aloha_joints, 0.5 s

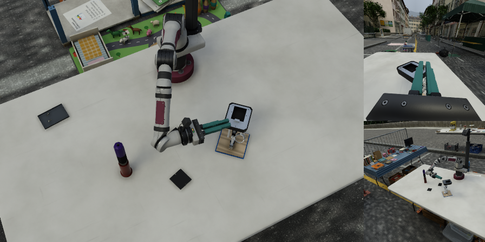R joints 31 61 67 23 136 0, 475 -24 247, 13 99 -4, 99 -14 -3, 6. Camera 1059 -482 1519, -45 22 -87, 45 90 -1
[0.540, 1.073, 1.169, 0.397, 2.368, -0.002, 0.08]

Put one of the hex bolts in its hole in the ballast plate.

[0.511, 1.114, 1.120, 0.436, 2.351, 0.038, 0.00]
